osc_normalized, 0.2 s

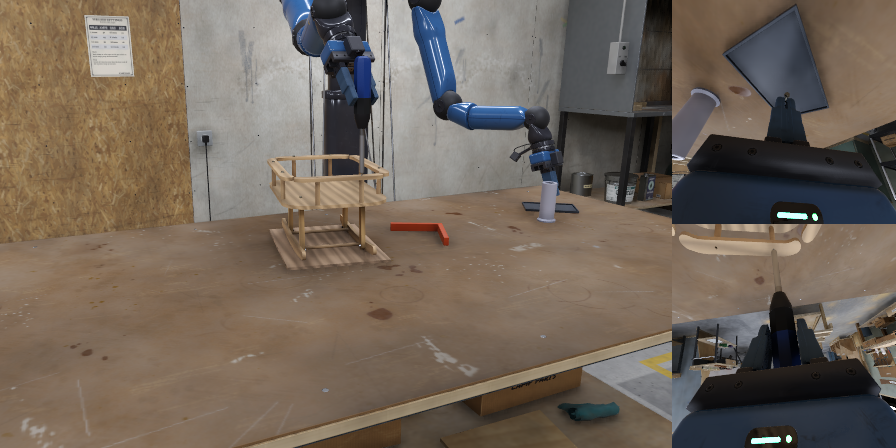R 865 -230 349, 61 16 -78, -25 97 0, 36. L 529 460 49, 31 14 -94, -46 89 -2, 2. Base. Camera 1982 -561 406, -94 23 -26, 24 97 0

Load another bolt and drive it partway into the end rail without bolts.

[-0.002, 0.001, -0.011, 0.000, 0.000, 0.000, 0.99, 0.030, -0.138, 0.196, -0.126, -0.081, 0.129, 1.00, 0.000, 0.000, 0.000]
